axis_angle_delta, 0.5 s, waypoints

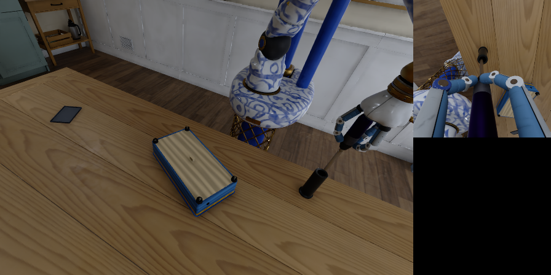R 337 311 257, -5 -9 -99, 74 -68 3, 22, tips 0 -18 143, 14 -4 140, -16 20 144. Base. Camera 854 129 577, -67 -30 -68, -48 87 9

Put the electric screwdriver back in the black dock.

position: 0.1 0.3 -7.3; rotation: -0.83 -0.56 0.00 2.6; gripper: 0.8; thumb: 0.0 1.3 -0.7; index: -1.6 0.0 -0.8; middle: 2.1 -2.2 -1.5
